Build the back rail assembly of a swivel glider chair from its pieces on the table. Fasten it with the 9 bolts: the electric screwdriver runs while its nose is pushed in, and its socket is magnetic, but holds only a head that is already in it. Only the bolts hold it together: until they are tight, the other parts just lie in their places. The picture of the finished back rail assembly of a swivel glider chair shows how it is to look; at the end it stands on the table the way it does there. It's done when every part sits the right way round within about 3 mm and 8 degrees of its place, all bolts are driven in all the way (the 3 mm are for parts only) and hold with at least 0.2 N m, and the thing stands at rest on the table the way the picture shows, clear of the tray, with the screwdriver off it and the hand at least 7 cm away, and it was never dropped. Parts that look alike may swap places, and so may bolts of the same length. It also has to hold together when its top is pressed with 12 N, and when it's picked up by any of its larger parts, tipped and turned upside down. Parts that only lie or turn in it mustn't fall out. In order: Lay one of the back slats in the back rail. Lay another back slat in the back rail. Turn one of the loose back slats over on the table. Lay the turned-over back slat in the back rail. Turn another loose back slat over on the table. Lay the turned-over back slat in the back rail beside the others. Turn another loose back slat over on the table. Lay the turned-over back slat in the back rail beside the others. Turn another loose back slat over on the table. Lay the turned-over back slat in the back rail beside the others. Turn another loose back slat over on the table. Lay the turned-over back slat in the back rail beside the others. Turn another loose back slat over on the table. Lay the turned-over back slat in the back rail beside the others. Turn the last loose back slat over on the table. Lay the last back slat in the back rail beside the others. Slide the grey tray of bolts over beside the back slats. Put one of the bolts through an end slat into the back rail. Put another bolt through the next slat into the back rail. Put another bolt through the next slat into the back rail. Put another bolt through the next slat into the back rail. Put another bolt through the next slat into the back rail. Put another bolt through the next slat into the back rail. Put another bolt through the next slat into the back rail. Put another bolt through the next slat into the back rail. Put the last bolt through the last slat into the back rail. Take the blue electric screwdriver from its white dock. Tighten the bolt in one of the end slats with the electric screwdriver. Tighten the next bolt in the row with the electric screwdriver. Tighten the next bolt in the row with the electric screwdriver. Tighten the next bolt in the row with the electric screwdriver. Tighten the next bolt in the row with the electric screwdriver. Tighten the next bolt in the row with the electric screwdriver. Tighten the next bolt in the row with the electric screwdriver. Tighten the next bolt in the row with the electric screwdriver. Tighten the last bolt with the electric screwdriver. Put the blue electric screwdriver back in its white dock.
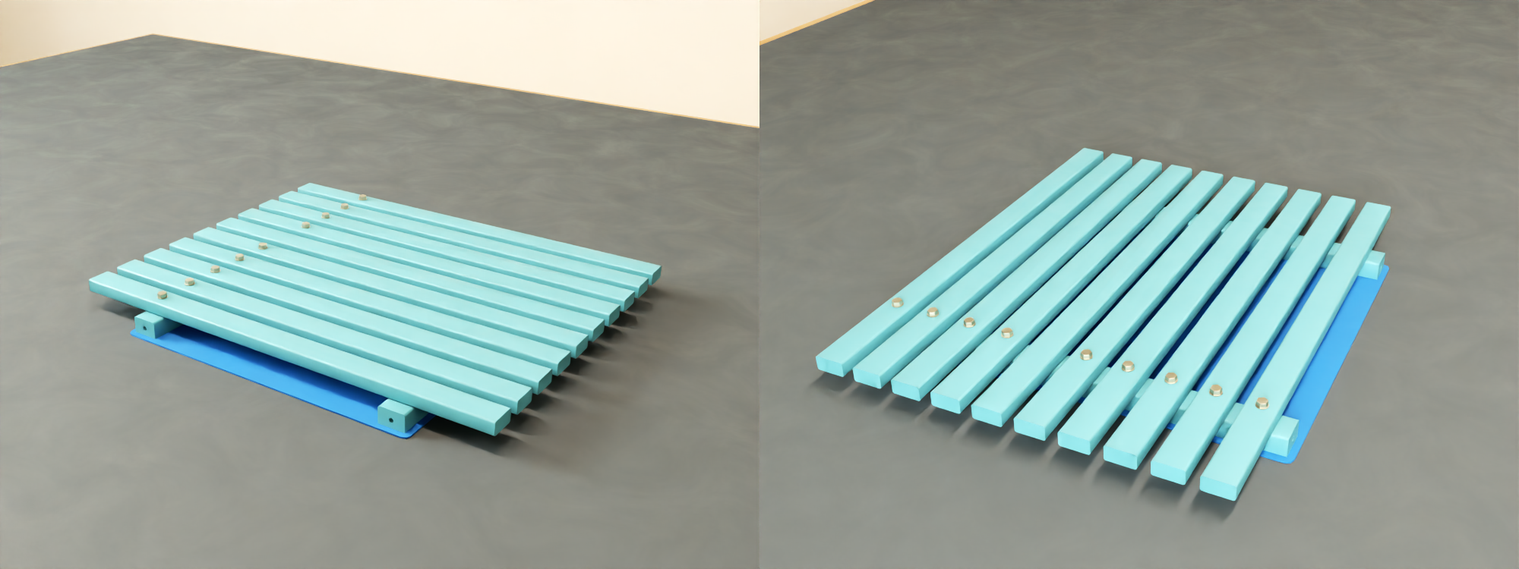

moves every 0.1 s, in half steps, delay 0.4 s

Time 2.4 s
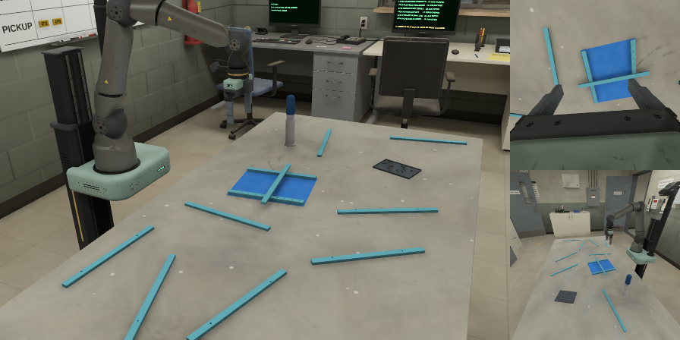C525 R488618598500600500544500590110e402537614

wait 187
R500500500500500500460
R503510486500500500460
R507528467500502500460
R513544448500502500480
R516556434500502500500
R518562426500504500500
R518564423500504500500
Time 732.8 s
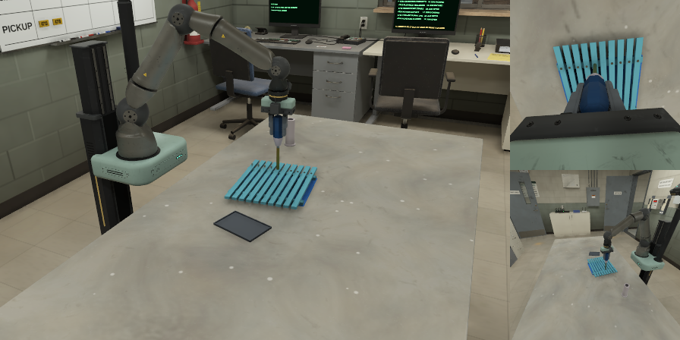C525 R520644627500600501594500467033e441548649

hold
Re500502490
hold
hold
hold
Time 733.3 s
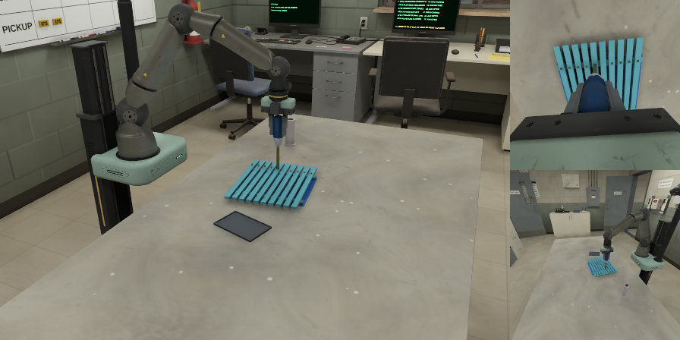C525 R520644627500600501594500467033e441548649

hold
hold
hold
R500508500
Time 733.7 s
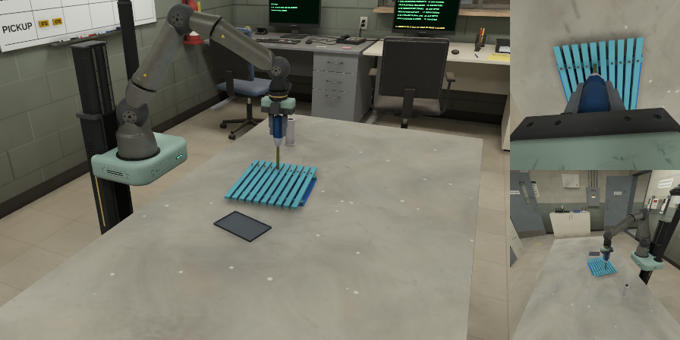C525 R520644627500600501594500466033e441548648

R500500500
R500488500
R500478500
R496472501
R481474503
R472486509
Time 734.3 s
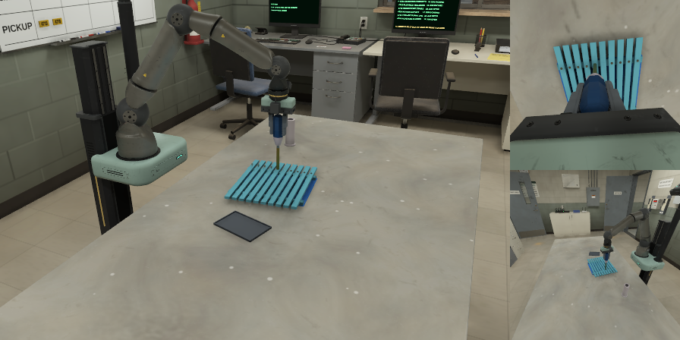C525 R520643627500600501594500466033e441547648

R475498510
R485506506
R494504502
hold
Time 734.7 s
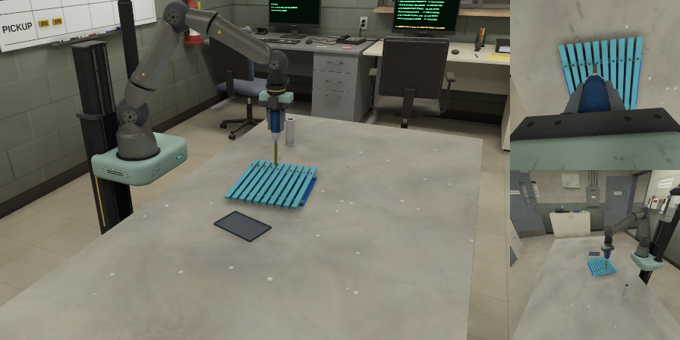C525 R517639627500600501594500466033e437546648

hold
hold
hold
hold
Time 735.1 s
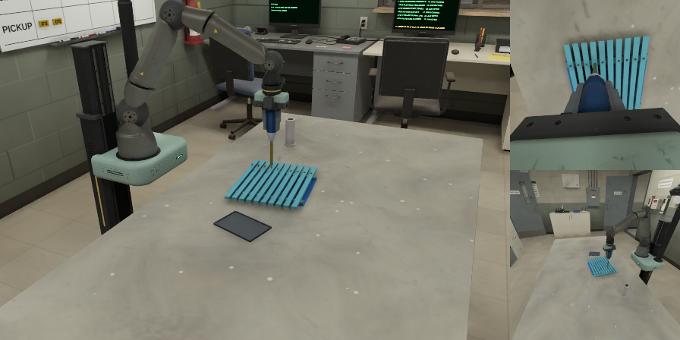C525 R515640629500600501594500467033e435544648

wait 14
R500502500
R498506501
R498508501
R500506500
R500506500
R500506500
R500508500
R500508500
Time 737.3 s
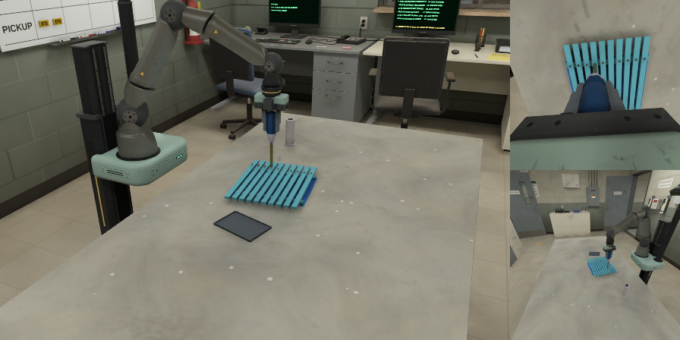C525 R514641629500600501594500467033e435544648

R499508498
R499506498
R500502500
R500498500
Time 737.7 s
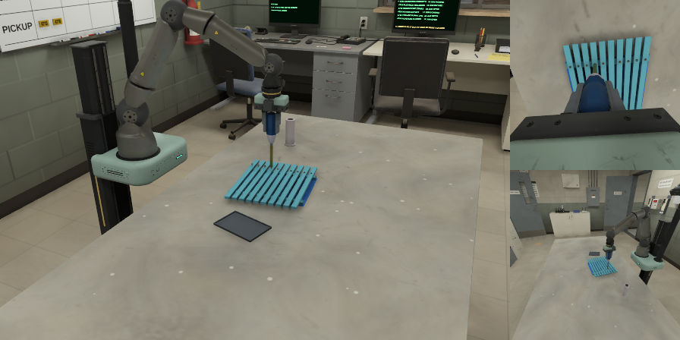C525 R514642629500600501594501467033e435544648

hold
hold
hold
hold
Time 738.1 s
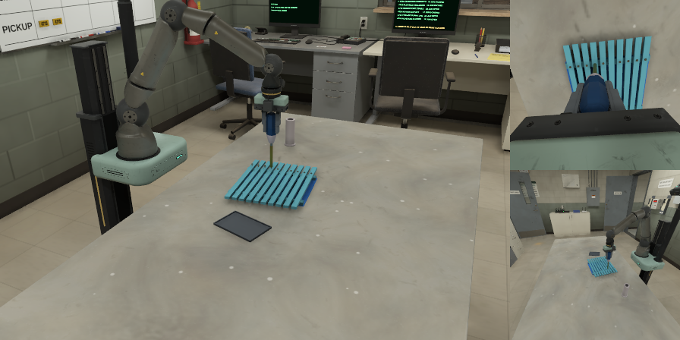C525 R514642629500600501594501466033e435544648

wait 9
R503502501
R504500499
hold
hold
R498500501
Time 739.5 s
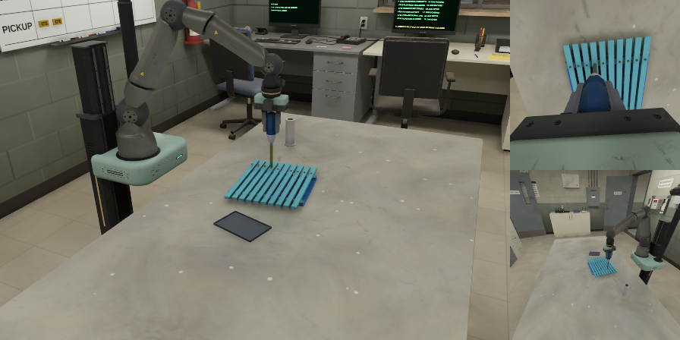C525 R514642629500600501594501467033e435544648

R495500503
R492500503
hold
hold
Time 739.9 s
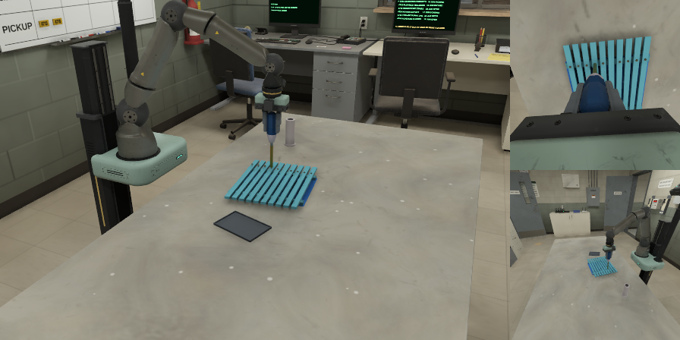C525 R515642629499600501594501467033e436545648

R500500500
R504500499
hold
hold
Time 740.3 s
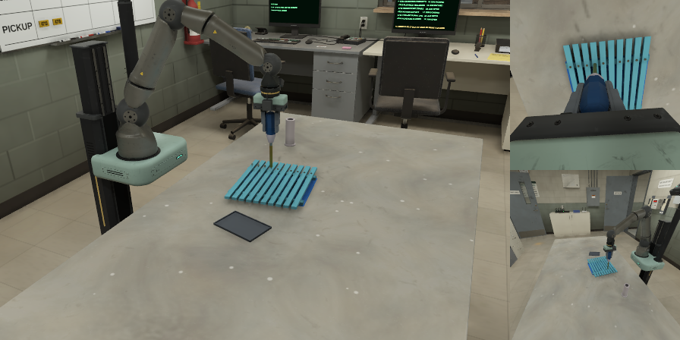C525 R514642629501600500594499467033e434544649

hold
hold
hold
hold
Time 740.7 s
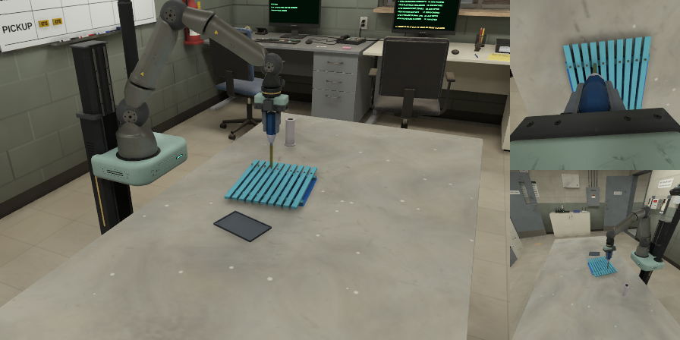C525 R514642629500600501594501467033e435544648

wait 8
R500504500
R500506500
R500508500
R500508500
R500508500
R500508500
R500508500
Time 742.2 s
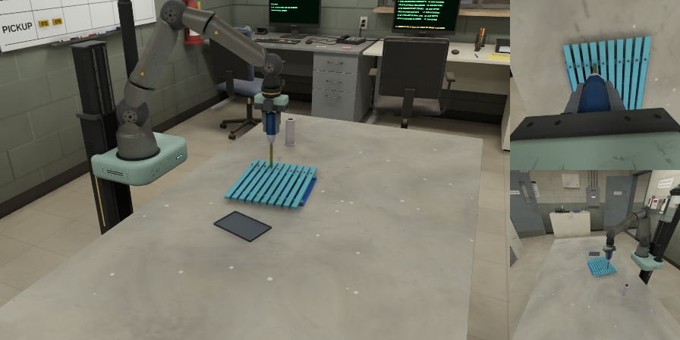C525 R514642629500600501594500467033e435544648

R500508500
R500510500
hold
hold
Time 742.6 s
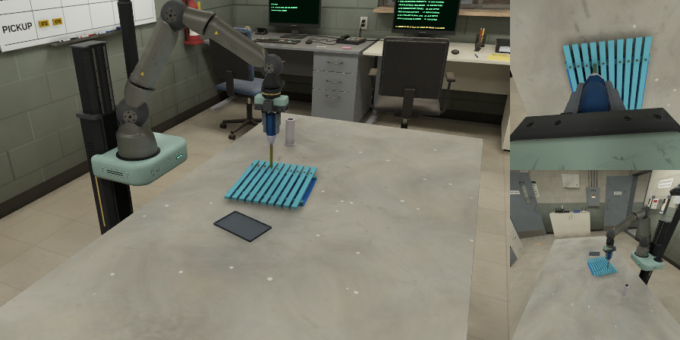C525 R514642629500600501594500467033e435544648

R500508500
R500510500
hold
hold
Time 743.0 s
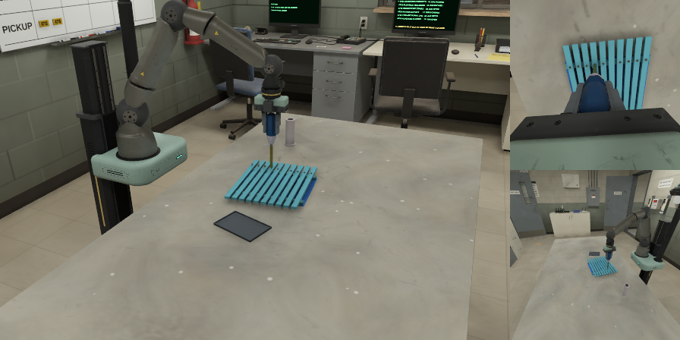C525 R514643629500600501594500467033e436544648

hold
R500510500
hold
hold
